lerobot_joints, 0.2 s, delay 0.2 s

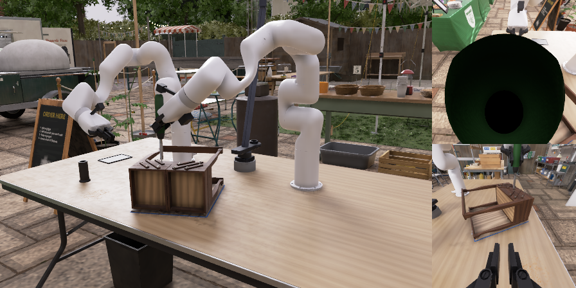R joints -71 19 45 119 44 85 -134, 480 -345 209, 0 91 -42, 100 0 0, 13. L joints 7 4 13 114 60 56 78, 531 16 299, 4 -79 -62, -100 -4 0, 29. Camera 1466 958 544, -77 -59 -23, -60 80 -3
{"right_j1.pos": -70.7, "right_j2.pos": 18.8, "right_j3.pos": 44.6, "right_j4.pos": 119.3, "right_j5.pos": 43.6, "right_j6.pos": 84.5, "right_j7.pos": -133.8, "right_grip.pos": 15, "left_j1.pos": 6.7, "left_j2.pos": 3.8, "left_j3.pos": 12.7, "left_j4.pos": 114.4, "left_j5.pos": 60.0, "left_j6.pos": 56.1, "left_j7.pos": 78.4, "left_grip.pos": 33}

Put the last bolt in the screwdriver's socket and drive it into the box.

{"right_j1.pos": -70.7, "right_j2.pos": 18.9, "right_j3.pos": 44.6, "right_j4.pos": 119.3, "right_j5.pos": 43.6, "right_j6.pos": 84.5, "right_j7.pos": -133.8, "right_grip.pos": 15, "left_j1.pos": 6.7, "left_j2.pos": 4.0, "left_j3.pos": 12.8, "left_j4.pos": 115.2, "left_j5.pos": 60.4, "left_j6.pos": 55.6, "left_j7.pos": 77.7, "left_grip.pos": 0}
